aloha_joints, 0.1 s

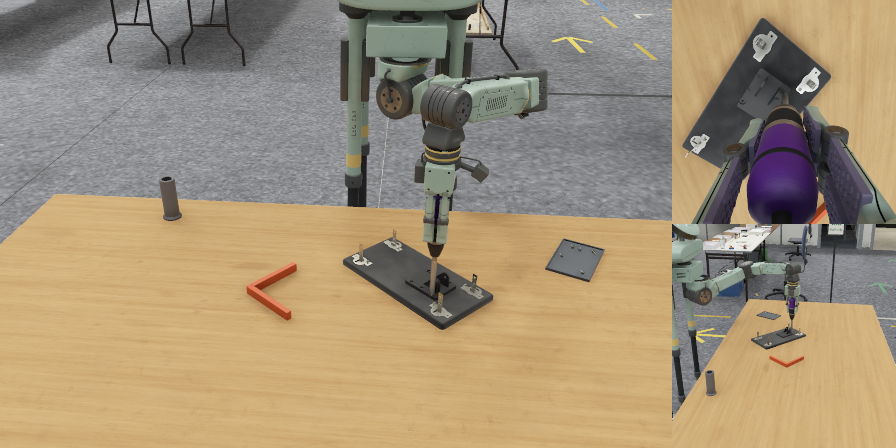R joints -54 104 81 90 -104 -99 60, 759 73 177, 0 0 -100, 99 -14 0, 36. Torso joints 610. Base. Camera 1823 -4 788, -86 -10 -50, -11 99 -1
[-0.945, 1.808, 1.412, 1.564, -1.810, -1.730, 1.052, 0.30, 0.610, 0.000, 0.000, 0.000]

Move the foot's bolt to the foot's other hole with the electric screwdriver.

[-0.944, 1.801, 1.418, 1.566, -1.806, -1.726, 1.051, 0.16, 0.610, 0.000, 0.000, 0.000]
